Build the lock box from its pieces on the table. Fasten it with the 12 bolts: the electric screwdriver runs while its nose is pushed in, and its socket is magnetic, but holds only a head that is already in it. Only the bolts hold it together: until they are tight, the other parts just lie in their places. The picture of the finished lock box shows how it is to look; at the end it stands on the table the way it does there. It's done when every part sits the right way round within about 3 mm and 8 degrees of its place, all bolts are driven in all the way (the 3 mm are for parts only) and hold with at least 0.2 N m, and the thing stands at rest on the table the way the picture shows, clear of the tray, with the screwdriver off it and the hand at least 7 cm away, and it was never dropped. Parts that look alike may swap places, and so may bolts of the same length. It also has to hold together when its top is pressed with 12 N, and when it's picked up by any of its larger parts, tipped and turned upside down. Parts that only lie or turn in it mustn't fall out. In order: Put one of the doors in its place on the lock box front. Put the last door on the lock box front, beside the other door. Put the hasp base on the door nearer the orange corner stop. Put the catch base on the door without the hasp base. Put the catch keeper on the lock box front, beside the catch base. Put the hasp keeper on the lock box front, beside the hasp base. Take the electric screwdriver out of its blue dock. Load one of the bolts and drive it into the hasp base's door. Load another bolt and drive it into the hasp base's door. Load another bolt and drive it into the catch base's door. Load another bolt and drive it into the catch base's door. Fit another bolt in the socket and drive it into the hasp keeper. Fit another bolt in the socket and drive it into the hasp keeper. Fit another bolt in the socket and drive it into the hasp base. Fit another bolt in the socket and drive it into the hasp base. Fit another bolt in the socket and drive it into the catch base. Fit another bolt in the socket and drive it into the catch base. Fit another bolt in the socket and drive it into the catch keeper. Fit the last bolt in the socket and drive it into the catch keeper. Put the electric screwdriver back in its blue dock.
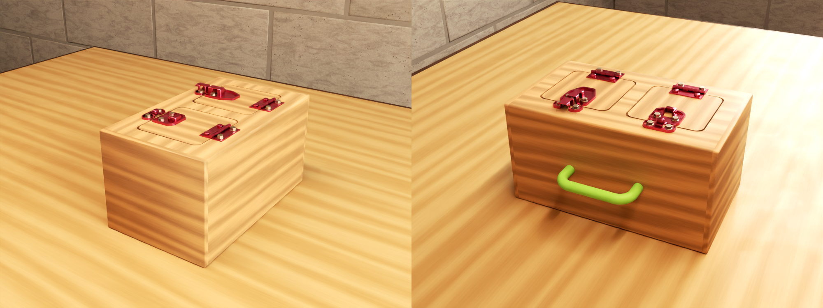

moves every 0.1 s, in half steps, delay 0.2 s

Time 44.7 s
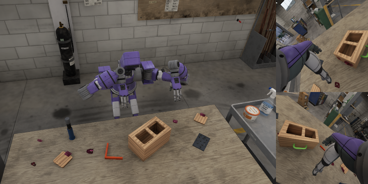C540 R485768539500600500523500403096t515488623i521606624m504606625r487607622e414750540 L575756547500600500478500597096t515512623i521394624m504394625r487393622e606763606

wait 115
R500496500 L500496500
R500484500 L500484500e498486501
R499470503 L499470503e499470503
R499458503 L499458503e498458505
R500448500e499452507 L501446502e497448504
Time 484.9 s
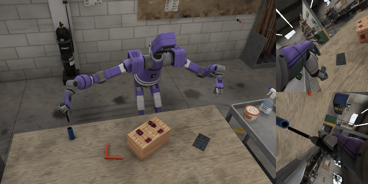C540 R368770510424539448562516423000t564596579i521536581m506529564r490527567e430766608 L665774567495594466516534593030t516484607i516422608m506456574r490460566e662783661

Ri500498494
Ri500498494
Ri500498494r499502492
Ri500498493
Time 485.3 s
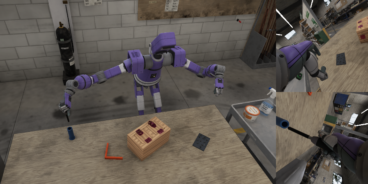C540 R368770510424539448562516423000t564596579i521535580m506528564r490527566e430766608 L665774567495594466516534593030t516484607i516422608m506456574r490460566e662783661

hold
hold
R501498502502500499500r499503493
Ri500499494
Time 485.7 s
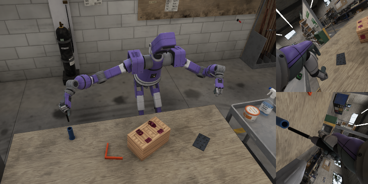C540 R368770510424539448562516423000t564596579i521534579m506528563r490526565e430766608 L665774567495594466516534593030t516484607i516422608m506456574r490460566e662783661

Rr499503493
hold
hold
Rr499503493
hold
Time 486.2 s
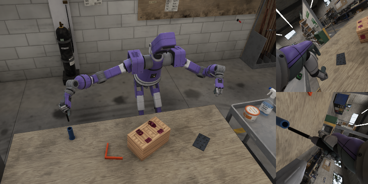C540 R368770510424540448562516423000t564596579i521534578m506528562r490526564e430765608 L665774567495594466516534593030t516484607i516422608m506456574r490460566e662783661

hold
hold
Rr499503493
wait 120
R508498498500498500500
R519498498500496500500
R537498498499494498500
R555498499499492498500
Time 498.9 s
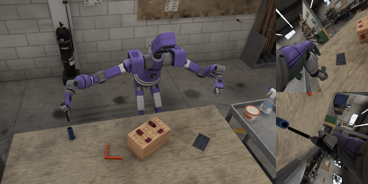C540 R370770510425539447563516424000t564596579i521534578m506528562r490526564e430766609 L665774567495594466516534593030t516484607i516422608m506456574r490460566e662783661

R572498498502488499500e504526522
R588496494502486499500i500499494
R597498495499484498500
R601498495499484498500r499503493
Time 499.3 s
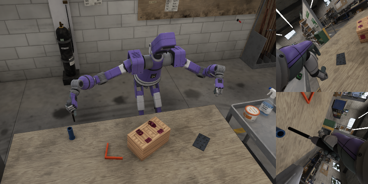C540 R385769509430539441569516429000t564596579i521533578m506528562r490526564e431772613 L665774567495594466516534593030t516484607i516422608m506456574r490460566e662783661

R603498494501482497500
R603498494501482497500
R603498494499482498500i500499494r499503493
R603498494499482498500
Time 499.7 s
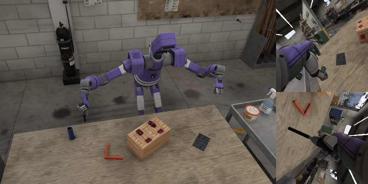C540 R407769507437539433577516438000t564596579i521533578m506528562r490526563e433778616 L665774567495594466516534593030t516484607i516422608m506456574r490460566e662783661

R602500492501484497500
R601500490501484497500r499503493
R601496490499482498500
R600496493499482498500
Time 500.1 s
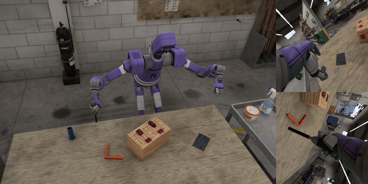C540 R430769506446539426584515447000t564596579i521533577m506528562r490525563e434780616 L665774567495594466516534593030t516484607i516422608m506456574r490460566e662783661

R602496492499482498500r499503493
R600496493500484500500i500499494
R600498493502484499500
R600498493501482497500r499503493
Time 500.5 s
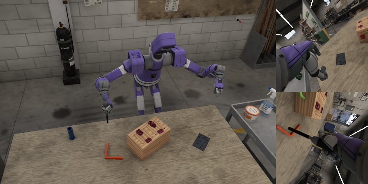C540 R452768504456539419589514458000t564596579i521533577m506528561r490525563e434779613 L665774567495594466516534593030t516484607i516422608m506456574r490460566e662783661

R599496494499482498500e502484471
R601496495499482498500
R602494497499482498500r499503493
R599492500501482497500i501499494e507476459
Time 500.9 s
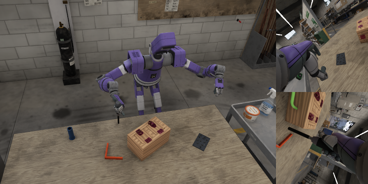C540 R474768502466538414594514469000t564596579i521533577m506528561r490525562e434774607 L665774567495594466516534593030t516484607i516422608m506456574r490460566e662783661

R600488506501482497500
R600484511499482498500r499503493
R598484516500482500500i500499494e532512450
R597480519501482497500
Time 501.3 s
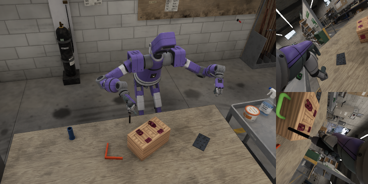C540 R496766503477538410597513481000t564596579i521532576m506527561r490525562e437771597 L665774567495594466516534593030t516484607i516422608m506456574r490460566e662782661

R599478522501482497500r499503493
R595480524500484500500
R595480524500484500500
R594478522501482497500r499503493
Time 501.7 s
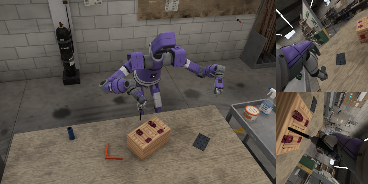C540 R518762507489538408599513493000t564596579i521532576m506527561r490525562e447775586 L665774567495594466516534593030t516484607i516422608m506456574r490460566e662782661

R594476522501482497500
R592478521501484497500e569510448
R582480519502486499500
R572484517500488500500
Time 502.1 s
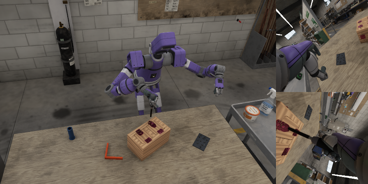C540 R539757512500538407599511505000t564596579i521532576m506527561r490525562e461778574 L665774567495594466516534593030t516484607i516422608m506456574r490460566e662783661

R552488511499490498500
R533492509502492499500i500499494r499503493
R515494504
R505498502
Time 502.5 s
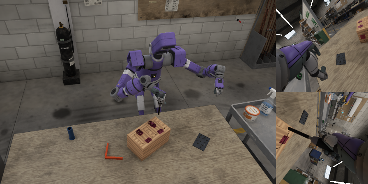C540 R551755515507538408599511512000t564596579i521532576m506527561r490525561e470777568 L665774567495594466516534593030t516484607i516422608m506456574r490460566e662783661

hold
hold
hold
R500500500
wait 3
L499502498t500496500i500504500
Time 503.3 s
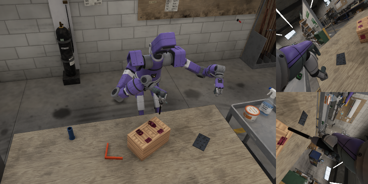C540 R552755515508538408599511513000t564596579i521532576m506527561r490525561e470777568 L665774567495594466516534593030t516484607i516422608m506456574r490460566e662783661

L498508492502502499500t501490500i501509500
L499518483504504498500t501488500i501512500
L495528471506506499500t501490499i501512500
L494542459508508498500i501505500
L491554447510510498500t501497500i501504500
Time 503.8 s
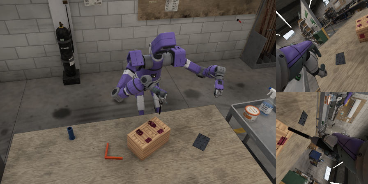C540 R552755515508538408599511513000t564596579i521532576m506527561r490525561e470777568 L665778563494595469518531593013t517473607i517434608m506456574r490460566e663782659

L489562439512512497500i500502499
L489566434512514497500t500499498i501510496m500500498r500500499
L489568434512514497500t501489493i503516491m500500497r500500497
L488568433511514495500t502484491i504517490m500500497
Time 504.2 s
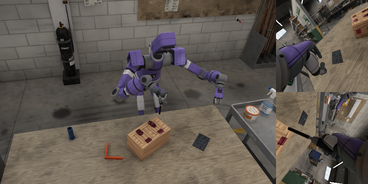C540 R552755515507538408599511513000t564596579i521532576m506527561r490525561e470777568 L663791551494597479527522594007t518470606i518439607m506456574r490460566e662782647

L490570432513514494500t500501502i499493504m500500502r500500501
L490570432513514494500m500500502
L488570433513514494500t499507504m500500502
L487568433512514492500m500500501
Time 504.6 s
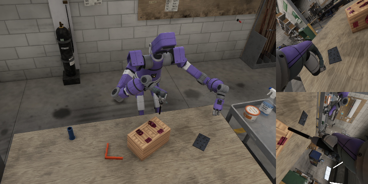C540 R552755515507538408599511513000t564596579i521532576m506527561r490525561e470777568 L661806536495599489538512592001t518465605i519442606m506457573r490460565e657783631

L487560440510512493500
L488550450508510494500
L491540462506508495500
L494528474503504496500
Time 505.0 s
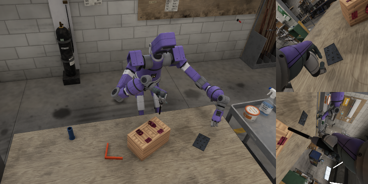C540 R552755515507538408599511513000t564596579i521532576m506527561r490525561e470777568 L658819524499600498547502588006t518468606i518438608m506457574r490460566e649780613

L498516486501502497500
L499506494
hold
L500500500500500500500
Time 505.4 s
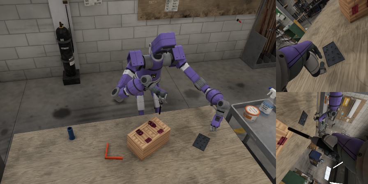C540 R552755515508538408599511513000t564596579i521532576m506527561r490525561e470777568 L658823520501600500549500587006t517468606i518438608m506457574r490460566e646777608

hold
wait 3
B507500500
B520500499
B532500499
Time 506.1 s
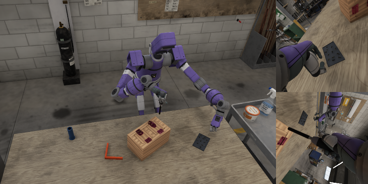C540 R552754515508538408599511513000t564596579i521532576m506527561r490525561e471777567 L658823520501600500549500587006t517468606i518438608m506457574r490460566e646777607

B534500499
B524500499
hold
hold
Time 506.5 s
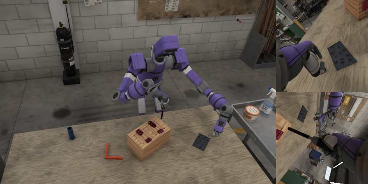C540 R555755500507539408599511513000t564596579i521532576m506527561r490525561e474777555 L661824505500600501550499587006t517468606i518438608m506457574r490460566e649777594

hold
hold
hold
hold
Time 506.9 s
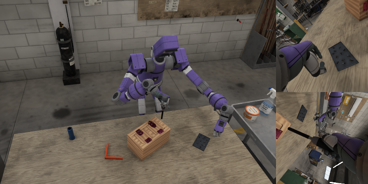C540 R555754502507538408599511513000t564596579i521532576m506527561r490525561e474777555 L661823507501600500550500587006t517468606i518438608m506457574r490460566e649777595

hold
hold
hold
hold
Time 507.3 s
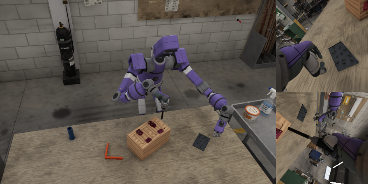C540 R555754502507538408599511512000t564596579i521532576m506527561r490525561e474777555 L661823507501600500550500587006t517468606i518438608m506457574r490460566e649777594

hold
hold
Ri500499495r499503494
Ri500499496m499503499
Ri500499497r499503495
Rm499502499
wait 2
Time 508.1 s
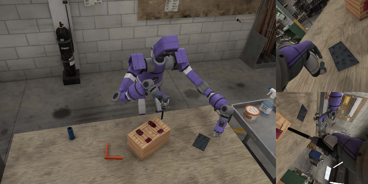C540 R555755502507538408599511512000t564596579i521532576m506527561r489525562e474777555 L661823507501600500550500587006t517468606i518438608m506457574r490460566e649777594

Rr499502495
hold
Ri500500497
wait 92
L498502501500496500500
L496504502501492502500
L493506503502486504500
L489510505503480505500
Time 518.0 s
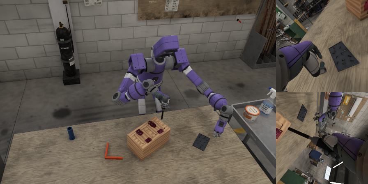C540 R555755502507538408599511512000t564596579i521532577m506527561r489525562e474777555 L660824507500600500547500588006t517468606i518438608m506457574r490460566e649778595

L486514509502472508500
L483518510502466510500
L483518510502464510500
L482520508502464508500
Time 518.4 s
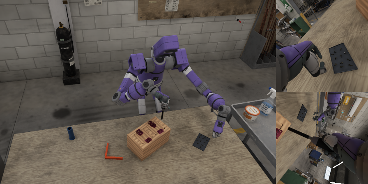C540 R555755502507538408599511513000t564596579i521532577m506527561r489525562e474777555 L657826508495600501529500596006t517468606i518438608m506457574r490460566e650784601

L483520510502464508500
L481518511501464511500
L483518510498464510500
L481520511498464510500
